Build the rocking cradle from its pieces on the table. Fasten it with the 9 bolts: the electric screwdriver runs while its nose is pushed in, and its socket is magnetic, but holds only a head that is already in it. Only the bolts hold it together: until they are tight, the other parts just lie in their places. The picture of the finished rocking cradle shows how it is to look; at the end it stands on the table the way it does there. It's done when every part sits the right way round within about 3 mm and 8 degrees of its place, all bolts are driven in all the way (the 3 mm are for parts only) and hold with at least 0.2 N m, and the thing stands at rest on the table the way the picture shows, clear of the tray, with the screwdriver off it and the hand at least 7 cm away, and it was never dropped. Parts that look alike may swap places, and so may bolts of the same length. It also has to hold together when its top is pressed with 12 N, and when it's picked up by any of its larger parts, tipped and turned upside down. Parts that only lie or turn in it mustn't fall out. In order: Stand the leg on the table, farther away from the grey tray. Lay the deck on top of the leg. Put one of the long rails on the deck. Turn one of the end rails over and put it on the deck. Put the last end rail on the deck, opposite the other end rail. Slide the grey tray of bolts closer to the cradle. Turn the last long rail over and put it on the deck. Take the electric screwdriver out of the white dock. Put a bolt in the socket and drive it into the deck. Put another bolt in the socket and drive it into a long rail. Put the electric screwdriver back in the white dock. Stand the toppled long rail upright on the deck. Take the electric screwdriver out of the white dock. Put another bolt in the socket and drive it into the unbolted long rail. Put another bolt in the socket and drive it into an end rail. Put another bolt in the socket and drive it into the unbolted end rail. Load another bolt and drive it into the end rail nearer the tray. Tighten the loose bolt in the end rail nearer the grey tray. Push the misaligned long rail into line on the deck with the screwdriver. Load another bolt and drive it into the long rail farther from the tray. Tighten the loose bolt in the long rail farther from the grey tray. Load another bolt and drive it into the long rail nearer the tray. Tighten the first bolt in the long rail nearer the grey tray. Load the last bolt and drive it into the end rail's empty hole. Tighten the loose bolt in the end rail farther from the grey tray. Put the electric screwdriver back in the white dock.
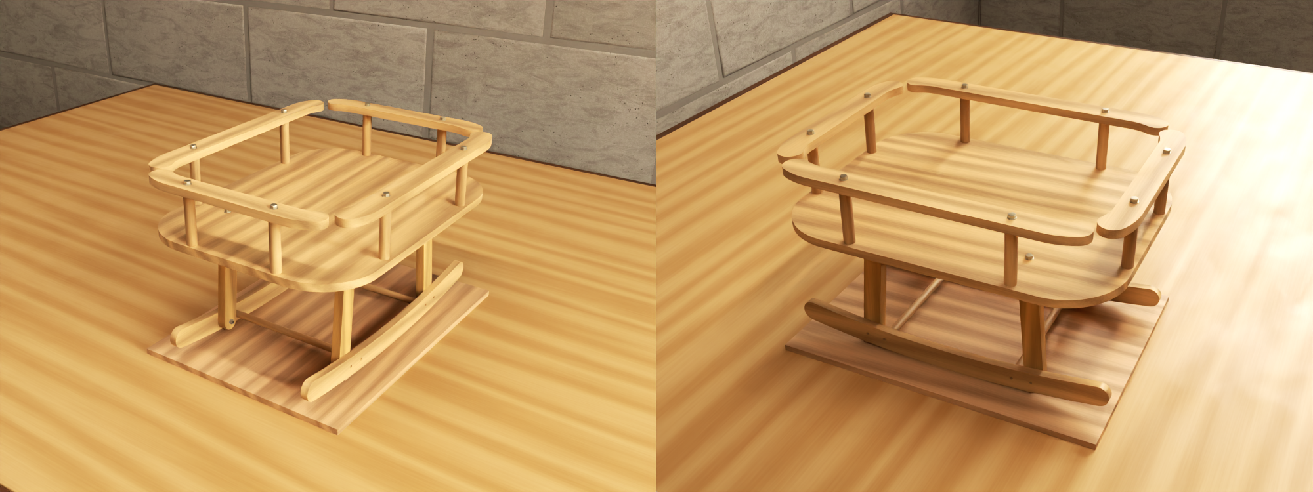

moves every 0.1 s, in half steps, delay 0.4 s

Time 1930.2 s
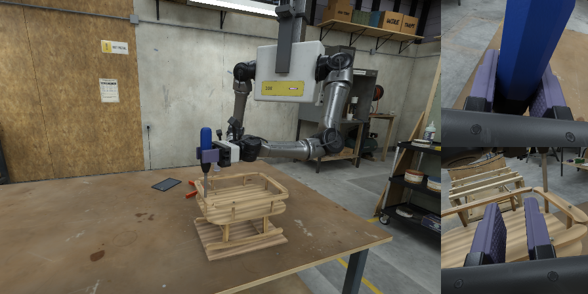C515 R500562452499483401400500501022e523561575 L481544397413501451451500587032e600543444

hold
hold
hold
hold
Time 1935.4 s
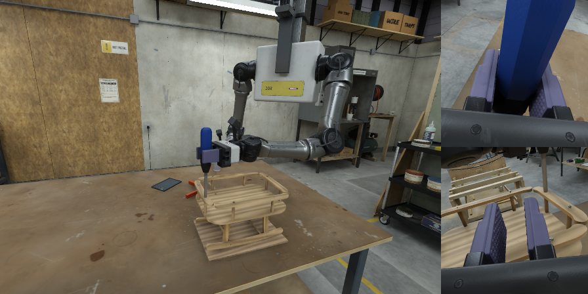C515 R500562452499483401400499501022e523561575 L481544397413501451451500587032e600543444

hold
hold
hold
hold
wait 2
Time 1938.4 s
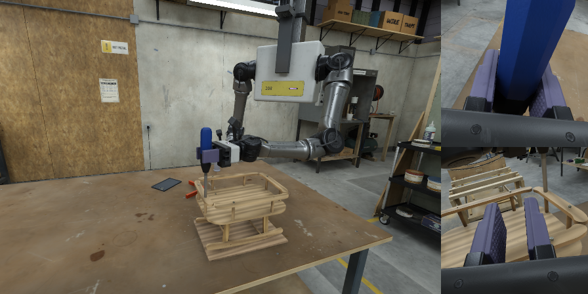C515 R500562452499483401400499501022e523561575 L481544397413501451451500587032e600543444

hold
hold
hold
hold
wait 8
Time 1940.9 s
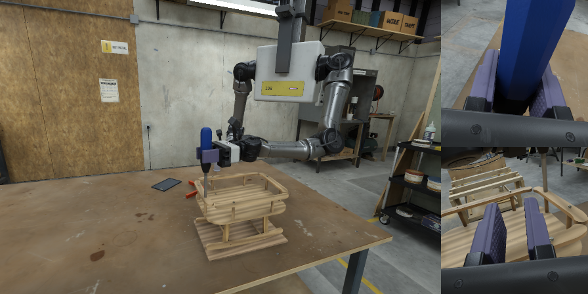C515 R500562452499483401400499501022e523561575 L481544397413501451451500587032e600543444

hold
hold
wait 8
R496500496500494500500 L500480503500496500500e499496493
R488502490500484500500 L499442501501492499500
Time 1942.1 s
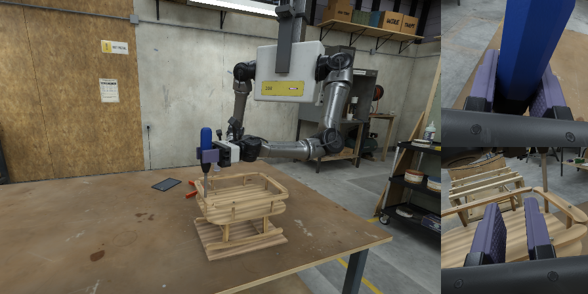C515 R500562452499483401400499501022e523561575 L481544397413501451451500587032e600543444

R481504488500478500500 L492428512500492500500
R478510491500476500500 L486442523500498500500
R483512496500482500500 L480472549500504500500
L472488572500506500500
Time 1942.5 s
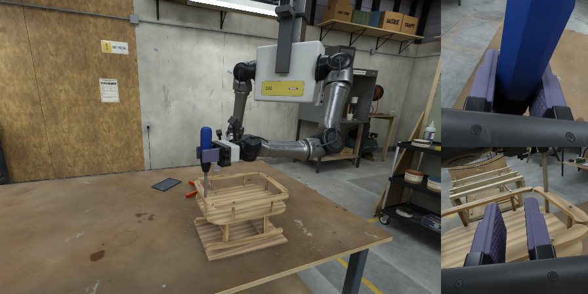C515 R500562451501483401400500499022e521561575 L482543397413501450450501587032e600543444

L470508582e475522547
L474528578500504500500
L484540556499504501500
L493542528
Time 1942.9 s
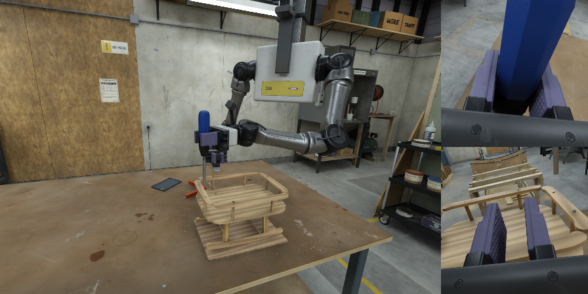C515 R496564450516483403401500484022e509559572 L479532403414502448448501586032e599539439

L498530510500502500500
hold
L499500499
hold
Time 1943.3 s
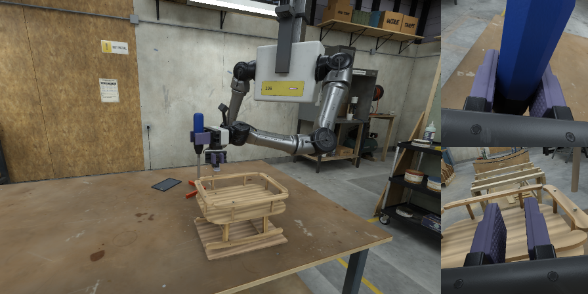C515 R496564450517483403401500483022e509559572 L474537419413501451451501587032e595544449

hold
hold
hold
hold
hold
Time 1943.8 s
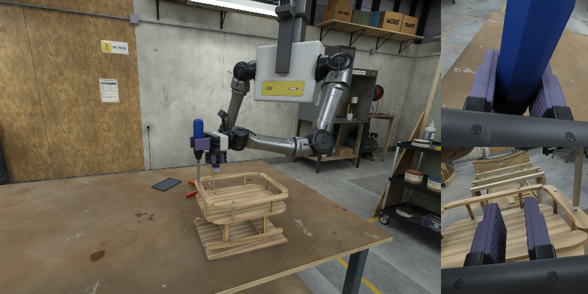C515 R496564450517483403401500483022e509559572 L474541420412501452452501588032e595546452

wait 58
L500500500
L500504500
L500508500
L500508500
L500506500
L500506500
L500508500
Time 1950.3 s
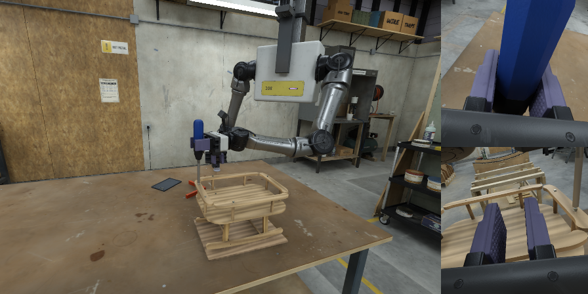C515 R496564450517483403401500483022e509559572 L474542420412501452452501588032e595546452

hold
hold
hold
hold
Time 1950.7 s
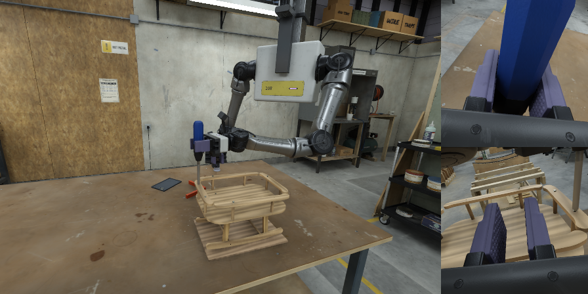C515 R496564450517483403401500483022e509559572 L474543420412502452452500588032e595546453

hold
hold
hold
hold
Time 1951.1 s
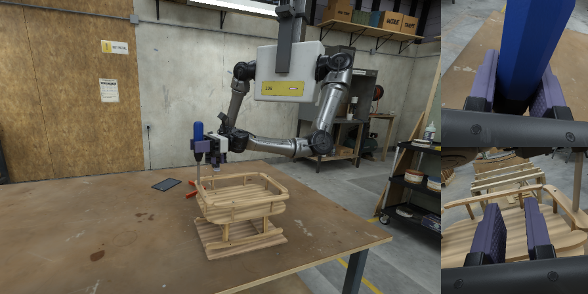C515 R496564450517483403401500483022e509559572 L474543420412501452452501588032e595547453

hold
hold
hold
hold
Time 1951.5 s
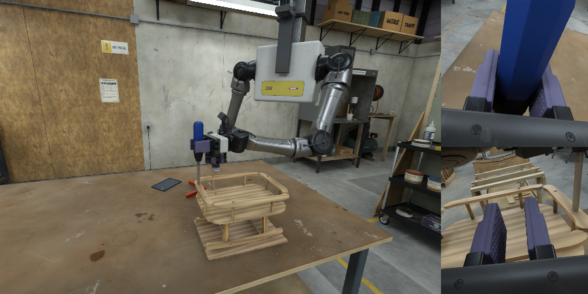C515 R496564450517483403401500483022e509559572 L474543420412501452452501588032e595547453

hold
hold
hold
hold
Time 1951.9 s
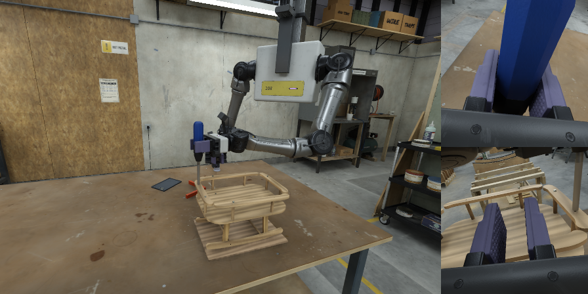C515 R496564450517483403401500483022e509559572 L474543420412501452452501588032e595547453

hold
hold
hold
hold
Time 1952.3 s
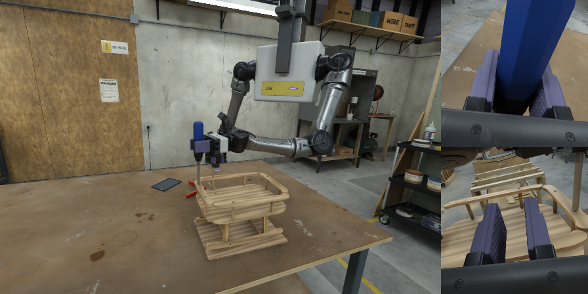C515 R496564450517483403401500483022e509559572 L474543420412501452452501588032e595547453

hold
hold
hold
hold
